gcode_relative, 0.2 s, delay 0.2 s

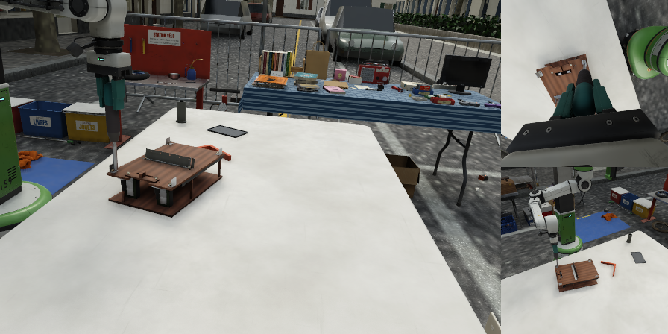R 602 -377 1020, 0 0 -100, -95 30 0, 32. Base. Camera 1051 -1332 1266, -9 93 -36, 99 13 7

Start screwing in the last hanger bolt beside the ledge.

G91 G1 X0.0 Y0.0 Z0.0 A0.0 B0.0 C0.0 S0.0
